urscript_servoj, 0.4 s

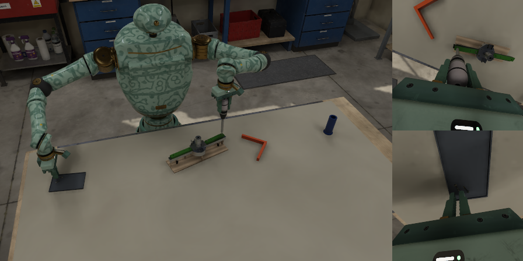R joints 60 77 -63 83 -123 90 -107, 452 -542 30, 0 0 -100, 100 -8 0, 9. L joints 98 54 -70 117 146 -135 -52, 447 246 241, 0 0 -100, 25 -97 0, 36. Torso joints 251. Base. Camera 1556 -194 1159, -72 20 -66, 27 96 0
servoj([1.0509, 1.3383, -1.1072, 1.4534, -2.1533, 1.5658, -1.8630]) # right
rq_move(234) # right
servoj([1.7044, 0.9475, -1.2174, 2.0489, 2.5479, -2.3524, -0.9067]) # left
rq_move(172) # left
set_torso([0.251])
set_base([0.000, 0.000, 0.0000])

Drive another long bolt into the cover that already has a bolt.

servoj([1.0501, 1.3390, -1.1070, 1.4542, -2.1526, 1.5643, -1.8621]) # right
rq_move(233) # right
servoj([1.7112, 0.9447, -1.2208, 2.0530, 2.5536, -2.3520, -0.8985]) # left
rq_move(194) # left
